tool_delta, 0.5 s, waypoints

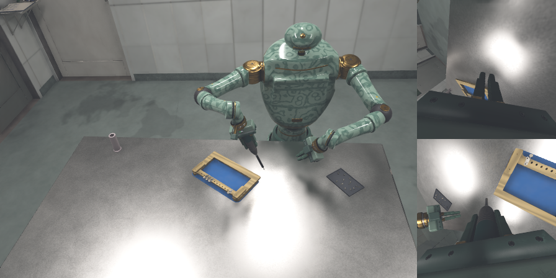R 82 1049 1113, 35 94 -7, -93 35 10, 35. L 318 1182 1142, -53 79 31, 18 46 -87, 8. Base. Camera 1282, -7 66 74, 99 11 0

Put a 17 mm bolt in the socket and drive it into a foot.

R584548491463498499490 L523526484489505435501 B500500500
